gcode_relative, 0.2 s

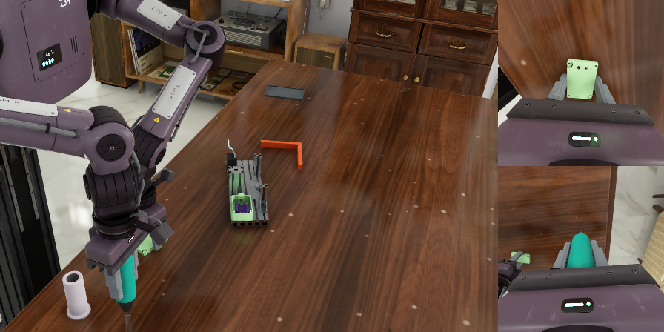R 455 -302 212, 0 0 -100, 0 -100 0, 36. L 312 6 15, 3 7 -100, 93 -36 1, 50. Base. Camera 857 -836 873, -28 79 -54, 93 36 4

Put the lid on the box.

T1 G91 G1 X0.0 Y0.0 Z0.0 A0.0 B0.0 C0.0 S26.2
T2 G91 G1 X0.5 Y0.5 Z10.8 A0.0 B0.0 C0.0 S40.4
